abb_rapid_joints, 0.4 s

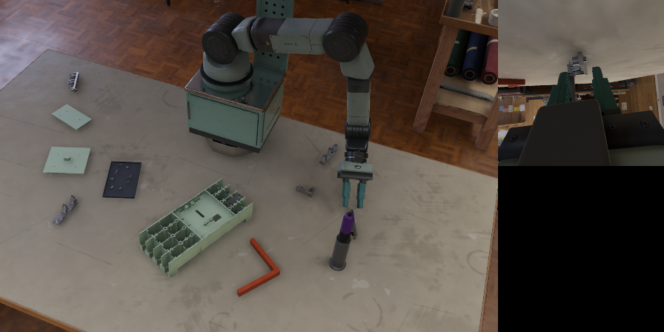R joints -84 65 6 107 -103 54 -18, 166 449 43, 73 23 -64, -37 93 -9, 32. Camera 1345 531 1347, -66 -23 -72, -37 93 4
MoveAbsJ [-84.3,65.2,6.4,107.2,-103.1,54.0,-18.1], vmax, fine, tool0;
g_MoveTo 31.9;

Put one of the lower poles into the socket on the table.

MoveAbsJ [-83.9,64.8,6.3,107.7,-104.0,53.4,-17.5], vmax, fine, tool0;
